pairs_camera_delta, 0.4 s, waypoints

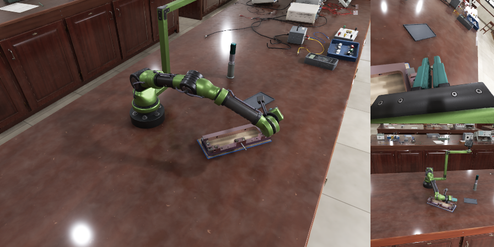R 358 -44 1135, 30 -25 92, 78 -49 -39, 11. Camera 1572, -2 -77 -63

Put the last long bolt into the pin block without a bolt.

position x=-15 y=+25 z=-19 rotation rx=+15.8 ry=-6.6 rz=+19.8 grip=-11
